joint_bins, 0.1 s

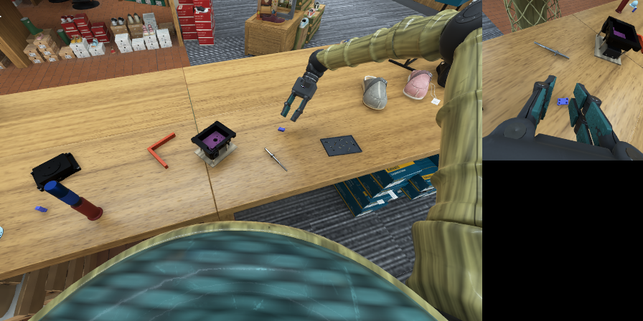R joints 110 23 33 70 -11 -83 -133, 791 -167 91, -56 42 -71, 60 80 0, 35. Torso joints 583. Base. Camera 123 3 662, 59 3 -81, 6 -100 0

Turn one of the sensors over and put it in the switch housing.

124 123 129 124 123 122 121 80 128 128 128 128
